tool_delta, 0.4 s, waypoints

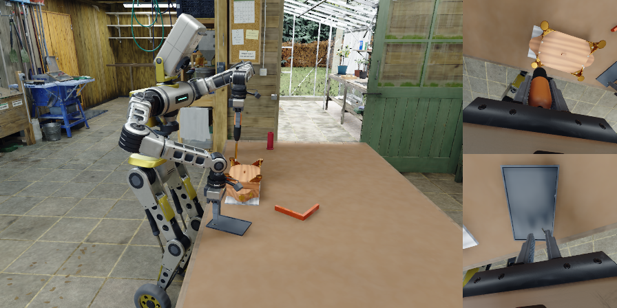R -54 600 1058, -2 100 3, -20 3 -98, 22. L 31 349 1453, -3 100 6, -7 6 -100, 34. Base. Camera 646, 0 32 95, 100 0 0

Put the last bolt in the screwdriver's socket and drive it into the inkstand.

R501507505496503491499 L499499511500500500490 B500500500
